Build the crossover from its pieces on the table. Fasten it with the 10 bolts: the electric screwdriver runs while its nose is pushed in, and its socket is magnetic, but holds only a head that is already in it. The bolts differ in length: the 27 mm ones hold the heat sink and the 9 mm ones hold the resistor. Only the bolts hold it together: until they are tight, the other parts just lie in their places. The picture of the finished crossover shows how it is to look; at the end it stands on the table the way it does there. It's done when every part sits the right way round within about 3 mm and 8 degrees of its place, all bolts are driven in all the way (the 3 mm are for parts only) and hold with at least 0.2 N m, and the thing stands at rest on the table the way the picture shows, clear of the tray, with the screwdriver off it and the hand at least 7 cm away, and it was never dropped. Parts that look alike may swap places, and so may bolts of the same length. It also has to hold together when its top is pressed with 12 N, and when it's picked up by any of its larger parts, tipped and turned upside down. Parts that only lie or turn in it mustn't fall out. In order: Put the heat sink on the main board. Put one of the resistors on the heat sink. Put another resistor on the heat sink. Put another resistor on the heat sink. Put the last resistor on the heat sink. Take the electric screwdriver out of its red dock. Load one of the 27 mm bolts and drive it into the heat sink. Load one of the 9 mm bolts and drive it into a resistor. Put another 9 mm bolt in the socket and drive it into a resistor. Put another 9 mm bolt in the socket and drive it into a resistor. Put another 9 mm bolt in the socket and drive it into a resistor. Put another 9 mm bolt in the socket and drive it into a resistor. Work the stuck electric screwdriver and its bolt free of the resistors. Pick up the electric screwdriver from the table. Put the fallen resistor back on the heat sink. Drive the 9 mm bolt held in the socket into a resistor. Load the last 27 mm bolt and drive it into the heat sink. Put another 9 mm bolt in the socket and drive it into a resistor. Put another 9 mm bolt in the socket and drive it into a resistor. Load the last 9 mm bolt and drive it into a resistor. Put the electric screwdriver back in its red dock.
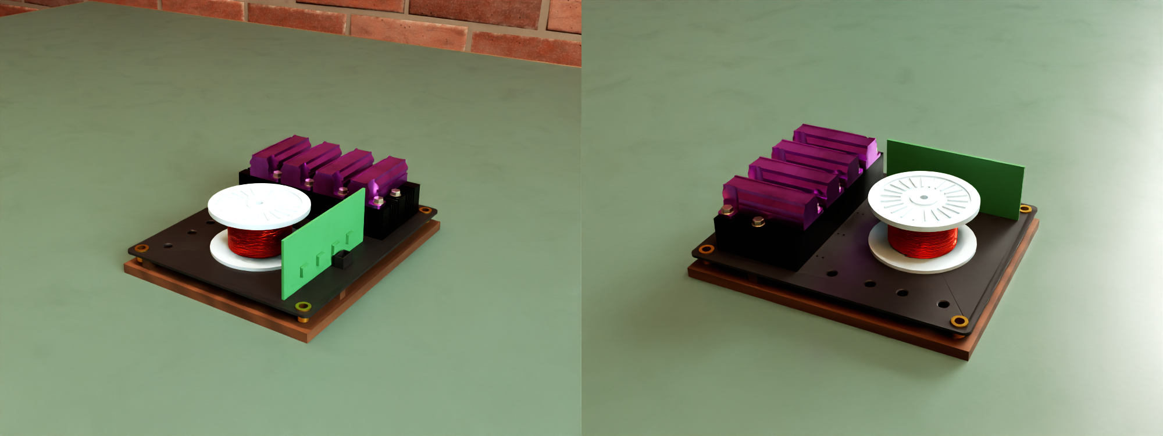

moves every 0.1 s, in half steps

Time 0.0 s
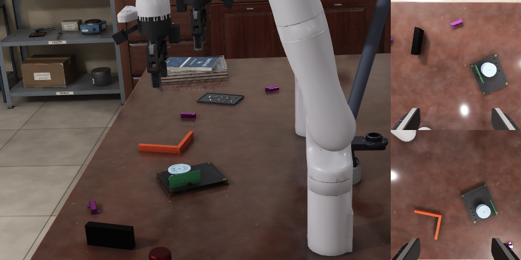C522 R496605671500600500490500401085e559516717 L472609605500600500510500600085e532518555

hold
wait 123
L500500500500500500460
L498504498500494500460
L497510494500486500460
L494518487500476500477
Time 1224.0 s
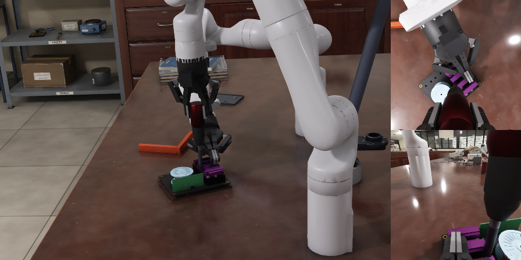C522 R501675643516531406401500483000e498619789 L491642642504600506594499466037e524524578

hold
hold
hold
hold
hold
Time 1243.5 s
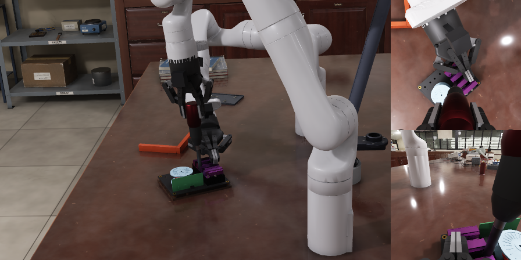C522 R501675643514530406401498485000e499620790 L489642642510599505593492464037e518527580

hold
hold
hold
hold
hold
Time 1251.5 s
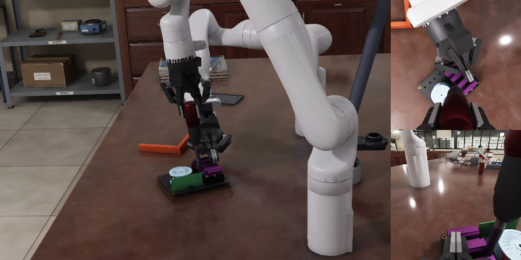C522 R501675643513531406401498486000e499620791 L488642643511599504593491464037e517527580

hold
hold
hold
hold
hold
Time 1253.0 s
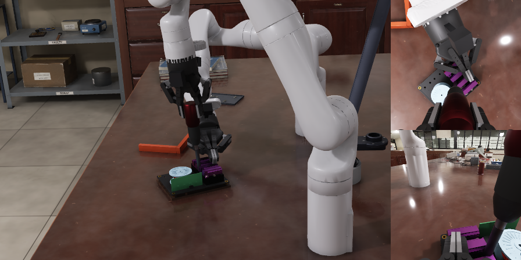C522 R501675643513531406401498486000e500620791 L488642643511599504593492464037e517527580

hold
hold
hold
hold
hold
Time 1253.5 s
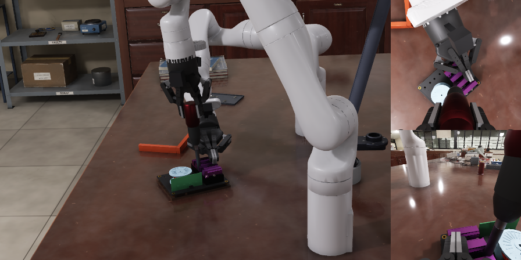C522 R501675643513531406401498486000e500620791 L488642643511599505593492464037e517527580

hold
hold
hold
hold
hold
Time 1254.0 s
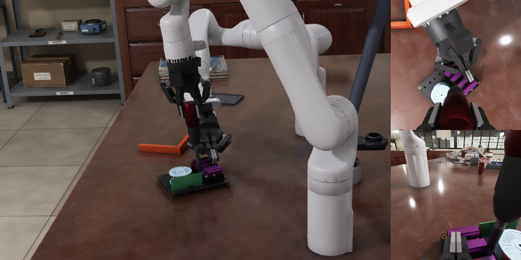C522 R501675643513531406401498486000e499620791 L487642643511599504593491464037e517527580

hold
hold
hold
hold
hold
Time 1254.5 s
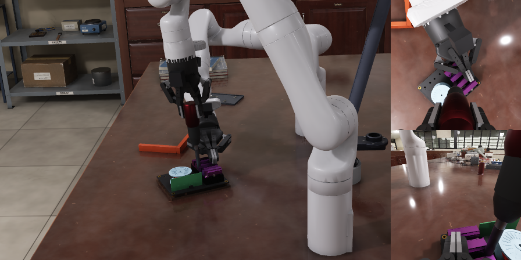C522 R500675643513531406401498486000e499620791 L487642643511599504593492464037e517527580

hold
hold
hold
hold
hold
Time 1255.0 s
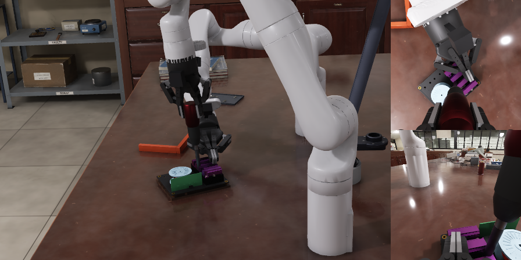C522 R500675643513530406401498486000e500620791 L487642643511599505593492464037e517527580

hold
hold
hold
hold
hold
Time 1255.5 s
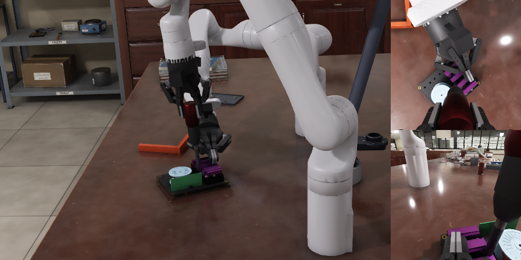C522 R500675643513531406401498486000e500620791 L487642643511599505593492464037e517527580

hold
hold
hold
hold
hold
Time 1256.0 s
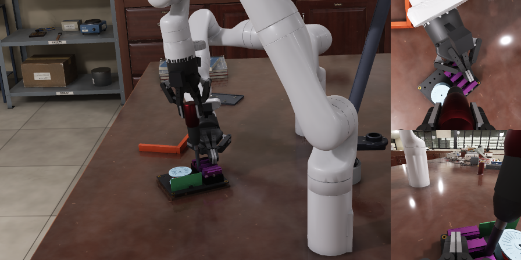C522 R500675643513531406401498486000e500620791 L487642643511599505593492464037e517527580

hold
hold
hold
L465496493
R518542497 L468496491497494496500
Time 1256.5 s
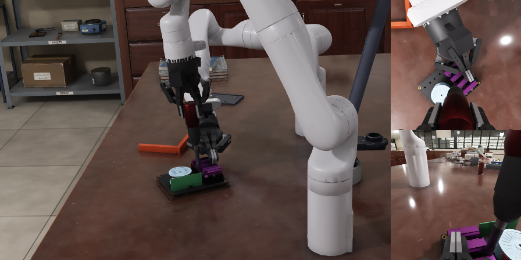C522 R500675643513531406401498486000e500620791 L487642643511599505593492464037e517527580

R518540497 L472496490498496498500
R516538498 L476496489498496500500
R514538500 L478496491498496500500
R512536500 L482494491498496502500
L484494490
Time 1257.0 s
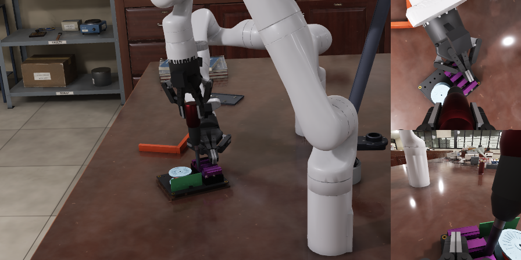C522 R500675643513531406401498486000e499620791 L488642642509599506593494465037e519526579

hold
hold
L482494491496498501500
hold
hold
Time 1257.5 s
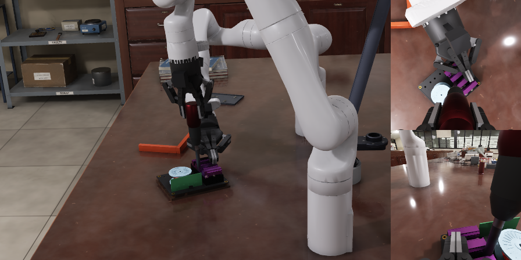C522 R500675643513531406401499486000e499620790 L488642642508599506593495465037e519526579

hold
hold
hold
hold
hold
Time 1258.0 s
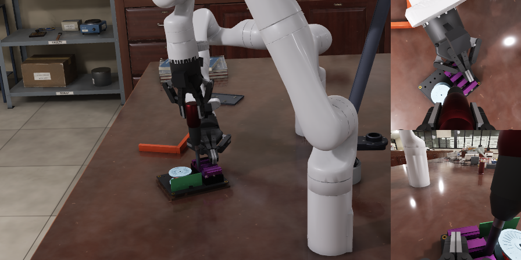C522 R500675643513531406401499486000e499620790 L488642642508599506593495465037e519526579

hold
hold
hold
hold
hold
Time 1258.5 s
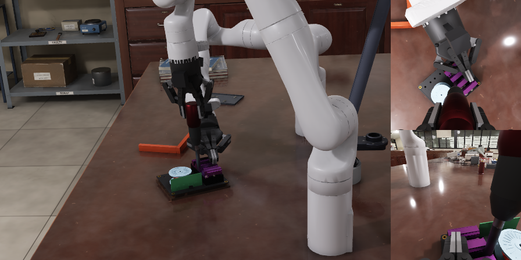C522 R500675643513531406401499486000e499620790 L488642642508599506593495465037e519526579

hold
R510532500 L485494492496498503500
R508530501 L489496492
R506526501 L491496491497498505500
R504522501 L495498493
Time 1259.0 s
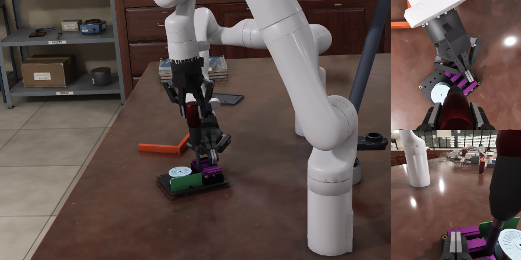C522 R500675643514532406401499485000e499619790 L489642642507600507594496465037e520525578

R502520502 L497498492497498505500
R500516502 L499498492
L499500492499498504500
hold
hold
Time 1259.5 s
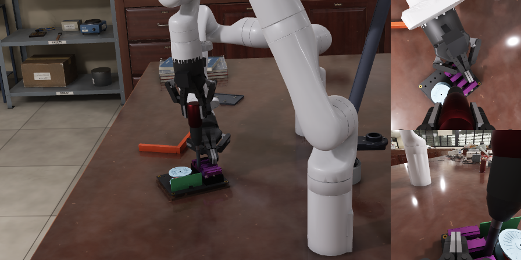C522 R500675643515533407401500484000e498617789 L490642642505600507594498466037e522524578

hold
hold
hold
hold
hold
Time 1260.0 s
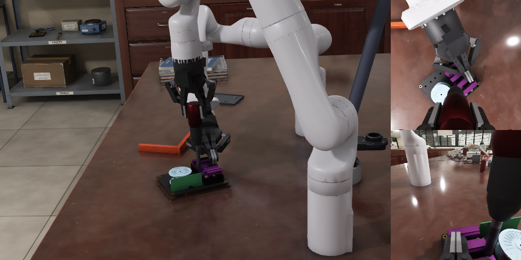C522 R500675643515533407401500484000e498617789 L490642642505600507594498466037e522524578

hold
hold
hold
hold
hold
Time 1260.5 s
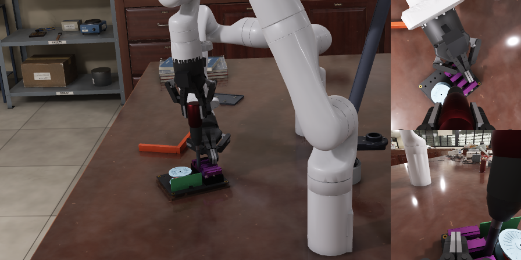C522 R500675643515533407401500484000e498617789 L490642642505600507594497466037e522524578

hold
hold
hold
hold
hold
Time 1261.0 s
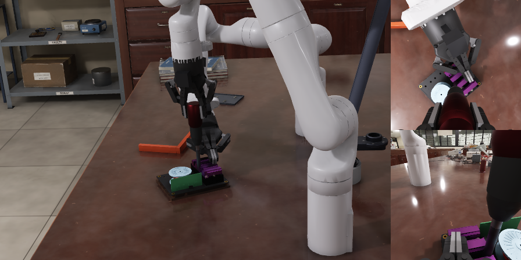C522 R500675643515533407401500484000e498617789 L490642642505600507594498466037e522524578

hold
hold
hold
hold
hold
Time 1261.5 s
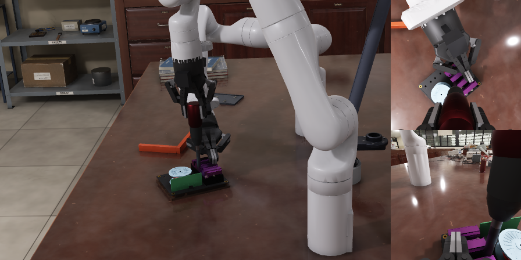C522 R500675643515533407401500484000e498617789 L490642642505600507594498466037e522524578

hold
hold
hold
hold
hold
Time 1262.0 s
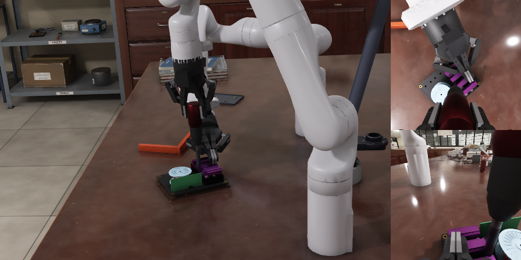C522 R500675643515533407401500484000e498617789 L490642642505600507594497466037e522524578

hold
hold
hold
hold
hold
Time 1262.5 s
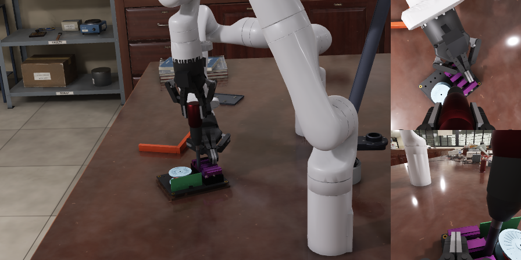C522 R500675643515533407401500484000e498617789 L490642642505600507594498466037e522524578

hold
hold
hold
L497500494496500503500
L497500494497500507500
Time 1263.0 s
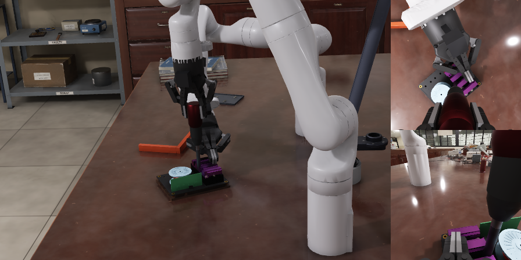C522 R500675643515533407401500484000e498617789 L490642642505600507594498466037e522524578

L499500496499500508500
L497500494
hold
hold
hold
